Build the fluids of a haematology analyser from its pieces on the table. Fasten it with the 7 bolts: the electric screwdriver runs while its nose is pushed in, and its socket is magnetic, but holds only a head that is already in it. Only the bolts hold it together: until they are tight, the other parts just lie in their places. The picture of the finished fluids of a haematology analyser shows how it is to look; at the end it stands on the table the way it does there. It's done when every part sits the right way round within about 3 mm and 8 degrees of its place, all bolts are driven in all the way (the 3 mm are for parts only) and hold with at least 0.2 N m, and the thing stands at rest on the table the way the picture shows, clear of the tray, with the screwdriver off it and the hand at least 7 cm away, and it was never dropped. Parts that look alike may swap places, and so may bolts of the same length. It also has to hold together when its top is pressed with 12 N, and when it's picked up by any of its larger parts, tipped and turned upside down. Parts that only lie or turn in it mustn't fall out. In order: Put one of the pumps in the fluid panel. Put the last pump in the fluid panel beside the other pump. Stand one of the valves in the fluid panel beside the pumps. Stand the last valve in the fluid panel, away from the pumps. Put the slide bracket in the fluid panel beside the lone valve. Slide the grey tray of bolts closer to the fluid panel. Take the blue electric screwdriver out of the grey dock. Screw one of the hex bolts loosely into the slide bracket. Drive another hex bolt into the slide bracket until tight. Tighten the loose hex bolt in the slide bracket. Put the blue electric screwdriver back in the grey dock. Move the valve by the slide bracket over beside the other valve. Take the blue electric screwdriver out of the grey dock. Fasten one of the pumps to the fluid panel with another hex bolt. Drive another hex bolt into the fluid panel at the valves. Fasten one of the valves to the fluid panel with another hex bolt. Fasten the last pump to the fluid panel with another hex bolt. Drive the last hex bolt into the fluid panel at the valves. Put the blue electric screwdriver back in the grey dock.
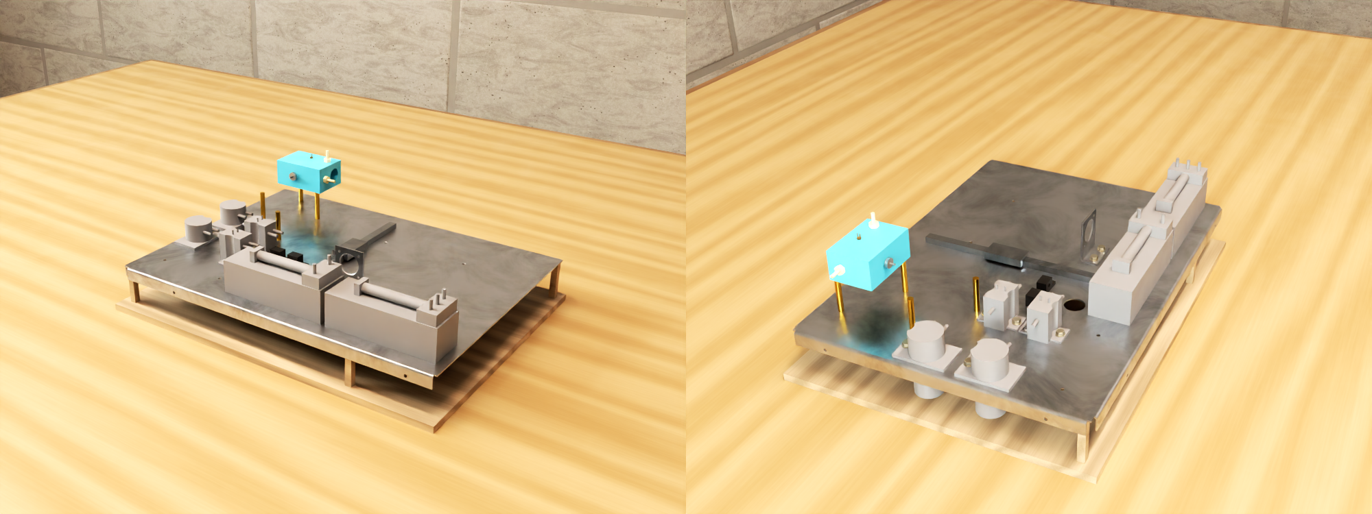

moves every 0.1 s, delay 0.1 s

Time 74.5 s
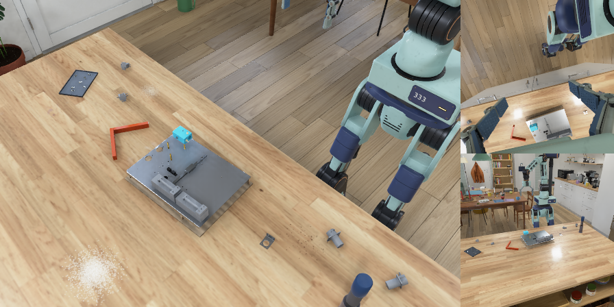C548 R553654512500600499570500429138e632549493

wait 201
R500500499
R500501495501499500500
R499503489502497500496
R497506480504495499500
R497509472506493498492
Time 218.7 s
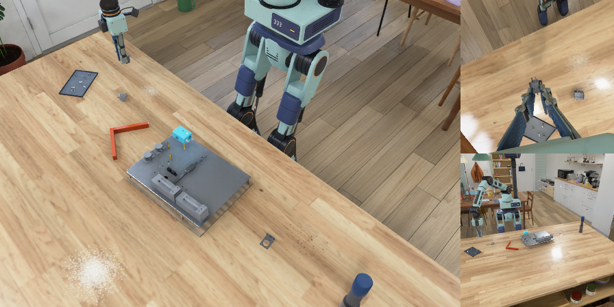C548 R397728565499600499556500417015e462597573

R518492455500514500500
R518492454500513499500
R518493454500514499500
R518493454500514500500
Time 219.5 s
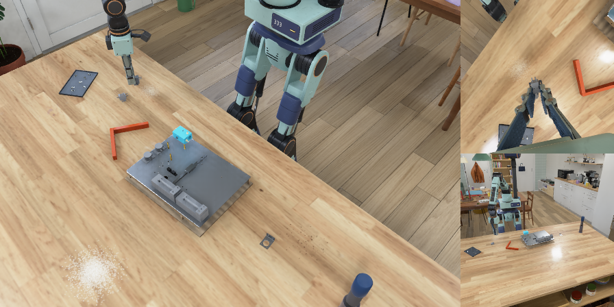C548 R414722525499600500516500401015e474590546

R519496454500513500500
R520497455499514501500
R520498456499514501500
R519497457500514500500
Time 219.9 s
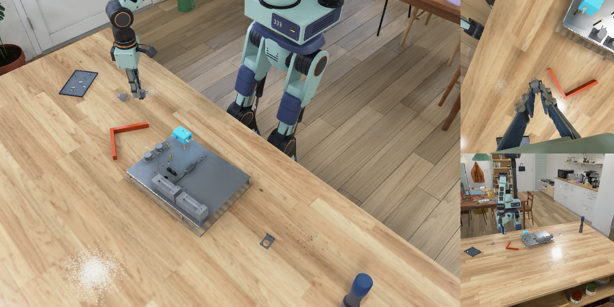C548 R423720505499600500495500400015e481590534

R520498455500514500500
R520499454500514500500
R520500455500514500500
R518500456499514500500
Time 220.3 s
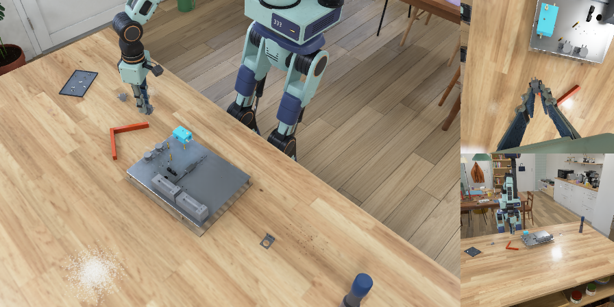C548 R431719486499600500474500403015e489594522

R519500454499514501500
R519501454500514501500
R519503453499514500500
R517504456499514500500
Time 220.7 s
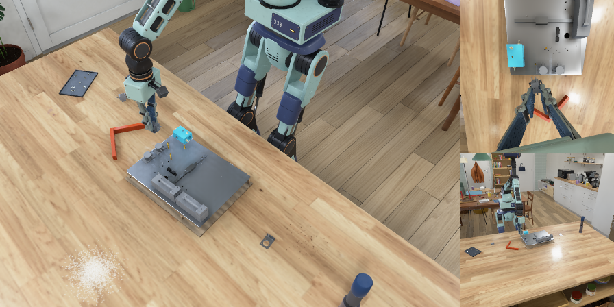C548 R440719465499600501454500411015e496601512

R515507460499512501500
R513510466499510501500
R509516478499507500500
R502520491
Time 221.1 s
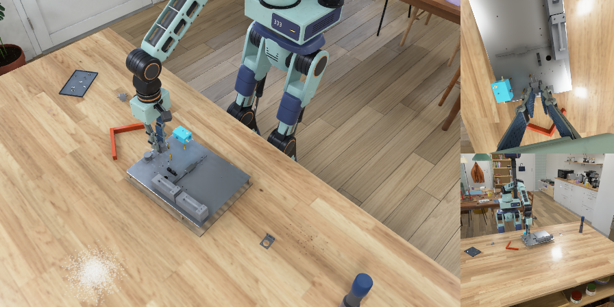C548 R446723449498600500439499421015e500611505

R499518499
R499512500
R500506500
hold
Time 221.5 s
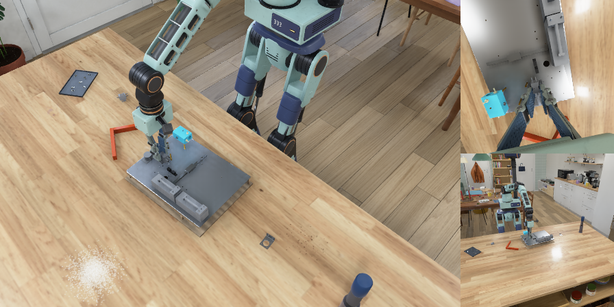C548 R446730448498600500438499421015e499615504

hold
hold
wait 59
R500501500
R500503500
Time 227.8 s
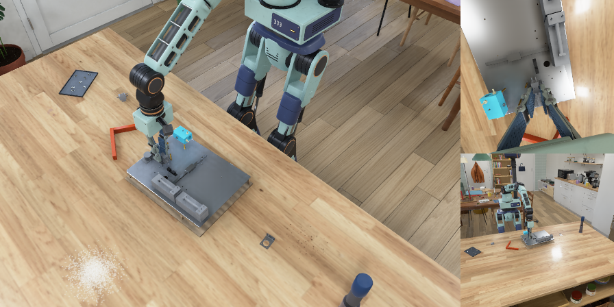C548 R446730448498600500438499421015e499615504

R501505500
R501506500
R500506500
R500505500
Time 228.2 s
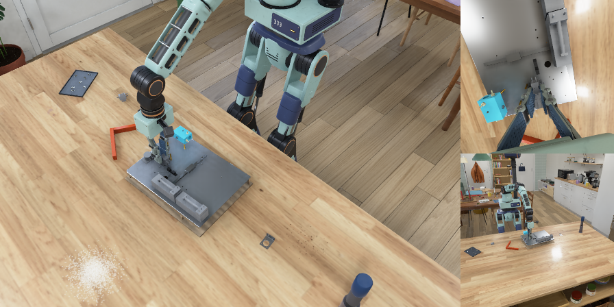C548 R447733448498600500438499421015e498617504

R500503500
R500502500
R500503501
R500504501
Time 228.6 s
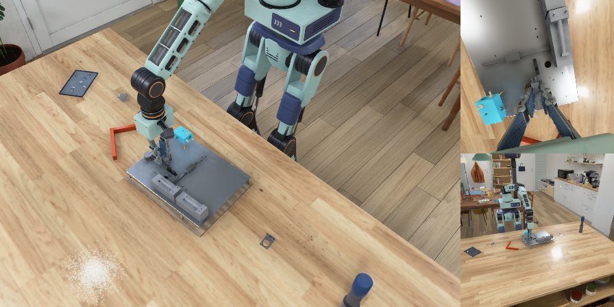C548 R447734449499600500438499421015e498617504

R500504500
R500504500
R500500500
hold
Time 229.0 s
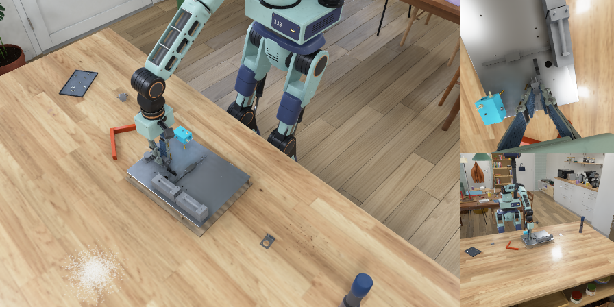C548 R447734449499600500438499421015e498617504

hold
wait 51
R500501500501500500514
R500501500501500500506
hold
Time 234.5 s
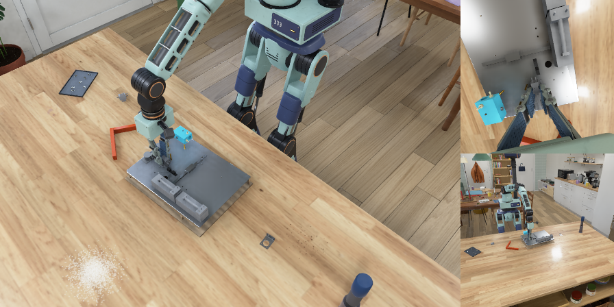C548 R447734449498600501438499421020e498618503

hold
hold
hold
hold
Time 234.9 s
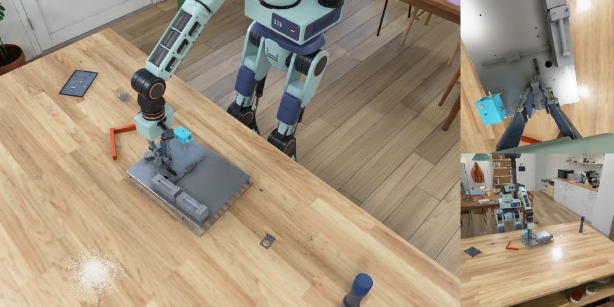C548 R447734449498600501438499421021e498618503

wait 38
R500497500
R500493500
R501487500
R501481500
R501473500
